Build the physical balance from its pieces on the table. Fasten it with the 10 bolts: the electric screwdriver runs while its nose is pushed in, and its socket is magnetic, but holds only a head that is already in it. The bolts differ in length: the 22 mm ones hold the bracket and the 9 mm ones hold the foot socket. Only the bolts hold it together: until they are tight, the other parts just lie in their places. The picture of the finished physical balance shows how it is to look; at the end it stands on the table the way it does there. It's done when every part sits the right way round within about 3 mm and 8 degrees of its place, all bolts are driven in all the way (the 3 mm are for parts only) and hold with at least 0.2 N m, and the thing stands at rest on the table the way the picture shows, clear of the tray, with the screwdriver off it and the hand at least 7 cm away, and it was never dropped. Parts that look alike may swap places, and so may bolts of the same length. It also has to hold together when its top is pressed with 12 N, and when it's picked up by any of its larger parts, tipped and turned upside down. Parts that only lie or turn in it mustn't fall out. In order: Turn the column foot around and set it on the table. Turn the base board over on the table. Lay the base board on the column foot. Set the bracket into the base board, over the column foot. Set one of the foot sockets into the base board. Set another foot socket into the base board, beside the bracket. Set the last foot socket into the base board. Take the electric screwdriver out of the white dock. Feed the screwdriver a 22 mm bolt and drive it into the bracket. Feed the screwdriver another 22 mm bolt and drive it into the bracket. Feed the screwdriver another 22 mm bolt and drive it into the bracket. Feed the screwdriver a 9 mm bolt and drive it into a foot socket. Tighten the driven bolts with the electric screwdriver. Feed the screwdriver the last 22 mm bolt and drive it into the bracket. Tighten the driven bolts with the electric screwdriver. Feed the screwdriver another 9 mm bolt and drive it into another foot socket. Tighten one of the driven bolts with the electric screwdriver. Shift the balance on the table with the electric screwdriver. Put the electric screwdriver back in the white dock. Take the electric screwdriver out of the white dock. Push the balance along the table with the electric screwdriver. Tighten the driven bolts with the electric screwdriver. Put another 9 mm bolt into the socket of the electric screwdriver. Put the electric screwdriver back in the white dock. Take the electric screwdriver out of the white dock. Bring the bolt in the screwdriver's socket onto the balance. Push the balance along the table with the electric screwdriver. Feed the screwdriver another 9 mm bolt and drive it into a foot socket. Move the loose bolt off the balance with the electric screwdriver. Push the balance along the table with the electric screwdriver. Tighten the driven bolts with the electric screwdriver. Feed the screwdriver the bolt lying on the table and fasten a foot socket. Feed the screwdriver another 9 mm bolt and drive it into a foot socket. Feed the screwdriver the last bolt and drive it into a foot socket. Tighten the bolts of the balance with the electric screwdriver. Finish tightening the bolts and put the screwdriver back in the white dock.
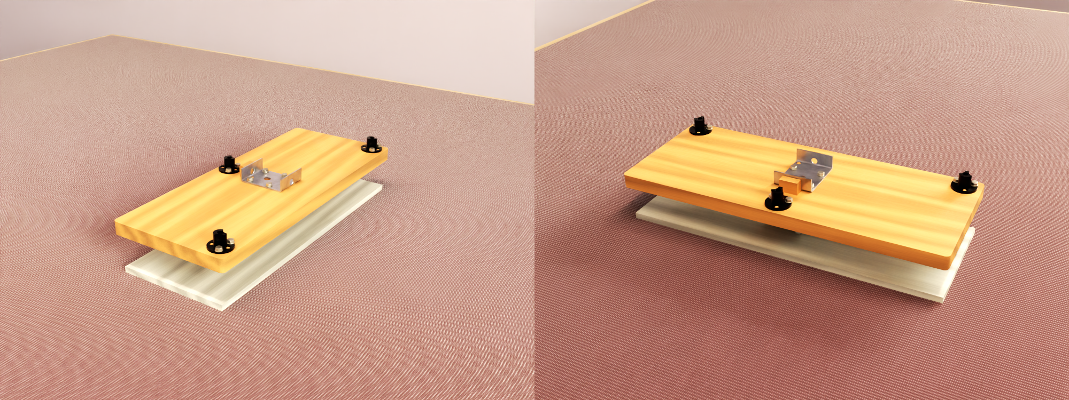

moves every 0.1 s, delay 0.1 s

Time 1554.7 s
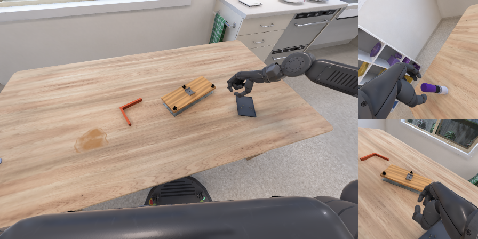C558 R560600349472595485447498585002t517535606i518559607m506543574r490540566l478539560e629542272 L298570282507599493599492488046t515484625i524423625m506423625r490460566l479461559e362548222 E497553

hold
hold
hold
hold
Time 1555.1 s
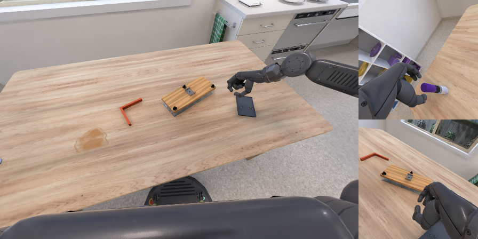C558 R560600349472595485447498585002t517535606i518559607m506543574r490540566l478539560e629542272 L298570282507599493599492488046t515484625i524423625m506423625r490460566l479461559e362548222 E497553

hold
hold
hold
hold
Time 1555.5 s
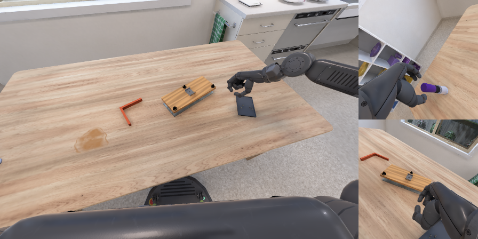C558 R560600349472595485447498585002t517535606i518559607m506543574r490540566l478539560e629542272 L298570282507599493599492488046t515484625i524423625m506423625r490460566l479461559e362548222 E497553

hold
hold
hold
hold
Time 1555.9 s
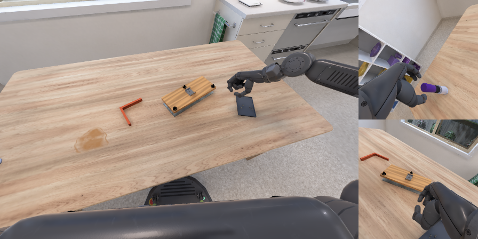C558 R560600349472595485447498585002t517535606i518559607m506543574r490540566l478539560e629542272 L298570282507599493599492488046t515484625i524423625m506423625r490460566l479461559e362548222 E497553

hold
hold
hold
hold
